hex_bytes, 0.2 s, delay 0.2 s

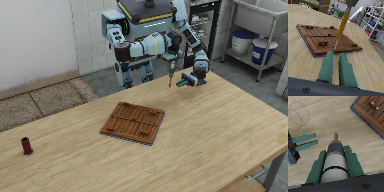R 192 878 1552, 0 100 0, -82 0 -57, 31. L 254 1013 1596, -79 11 -60, -61 -7 79, 12. Base. Camera 1143, 1 57 82, 100 -3 0

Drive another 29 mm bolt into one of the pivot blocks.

7099C8825800800800FCB7368476B68BC6734BBE48800800800
